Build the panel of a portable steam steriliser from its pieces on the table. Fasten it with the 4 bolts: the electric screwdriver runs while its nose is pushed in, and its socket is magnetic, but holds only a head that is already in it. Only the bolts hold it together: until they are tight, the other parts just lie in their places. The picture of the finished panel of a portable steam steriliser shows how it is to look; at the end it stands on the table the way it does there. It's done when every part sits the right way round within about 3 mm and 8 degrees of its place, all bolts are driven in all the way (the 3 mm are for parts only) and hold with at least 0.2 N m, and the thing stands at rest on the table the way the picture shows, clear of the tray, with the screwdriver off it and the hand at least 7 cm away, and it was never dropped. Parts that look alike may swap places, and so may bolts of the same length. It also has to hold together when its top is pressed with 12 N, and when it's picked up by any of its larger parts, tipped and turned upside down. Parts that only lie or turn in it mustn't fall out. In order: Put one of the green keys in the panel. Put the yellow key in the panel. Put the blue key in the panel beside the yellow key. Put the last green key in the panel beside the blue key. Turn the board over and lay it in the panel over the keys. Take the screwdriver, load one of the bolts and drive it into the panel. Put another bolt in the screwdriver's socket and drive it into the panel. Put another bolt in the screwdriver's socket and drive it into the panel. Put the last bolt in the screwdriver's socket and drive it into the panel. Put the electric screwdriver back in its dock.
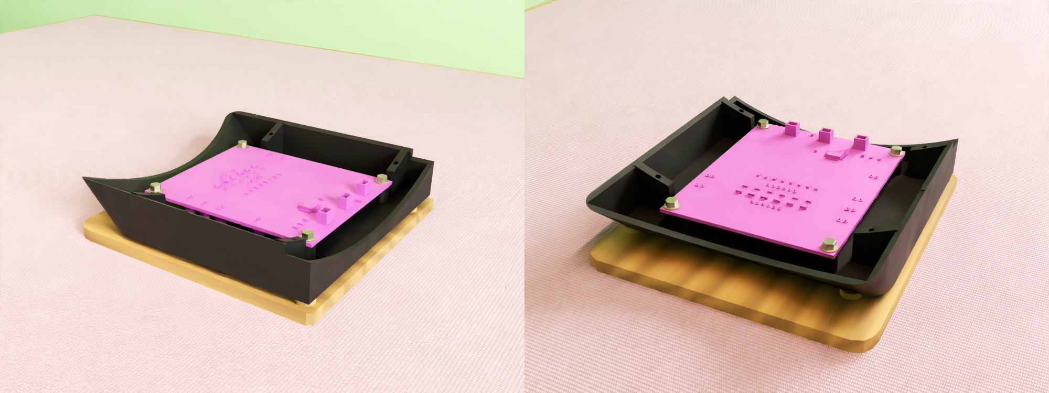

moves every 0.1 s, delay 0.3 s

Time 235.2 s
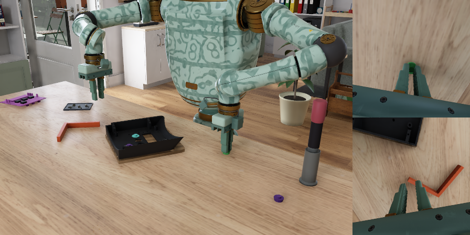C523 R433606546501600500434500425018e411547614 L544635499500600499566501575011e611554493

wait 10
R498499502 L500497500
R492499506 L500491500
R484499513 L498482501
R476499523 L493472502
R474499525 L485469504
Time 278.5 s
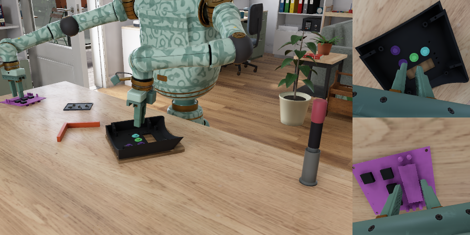C523 R321633630506600496415507552038e379557665 L473616511486598512532493594018e551556515

L497484522518495516500
L496484522518495515500
L497483522519496515500
L498482520519496515500
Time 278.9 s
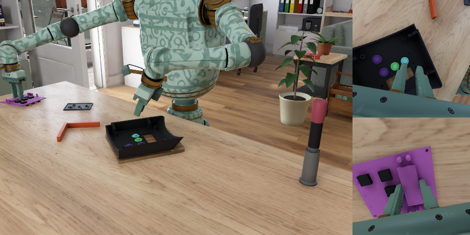C523 R321634630506600496415507552033e380558663 L471609520461586534529476593018e562559518

L499482518518496514500
L499484517517497513500
L499489513513498510500
L499494508508499506500
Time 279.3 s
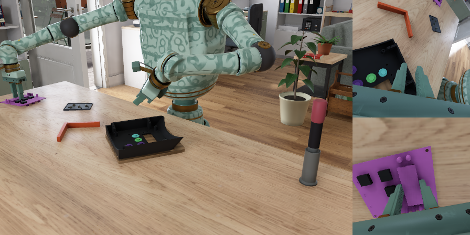C523 R321634630506600496415507552033e380558663 L470601529442563551530459586018e570564522

L500497505504499503500
L500499502
hold
hold
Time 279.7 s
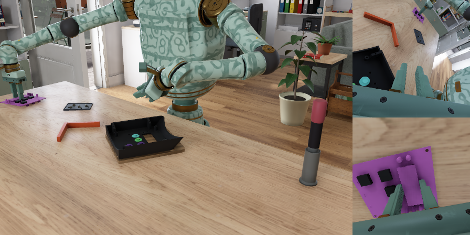C523 R321634630506600496415507552033e380558663 L469597534433546558534450579018e574567525

hold
hold
hold
R500500501
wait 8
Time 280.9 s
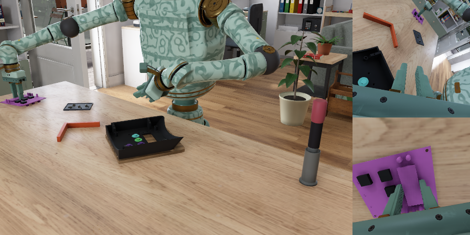C523 R321634630506600496415507552033e380558663 L469596534433546558534449579018e575567525

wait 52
R501499500 L500499500501500500500
R501493500 L498497501503499499500
R501484500 L496495502506497497500
R502470499 L493492503512495495500
R504461498499501499500 L489489504517493493500
R513465493497502495500 L488487504519492492500
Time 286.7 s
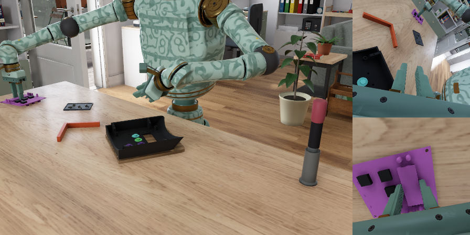C523 R321634630506600496415507552033e379558664 L469596534433545559533447578018e575568525

R524474486495504492500 L488486503520492491500
R535483479493506489500 L487486503520492491500
R543489474491507487500 L486486504520492491500
R546491471490507486500 L487486504521493491500
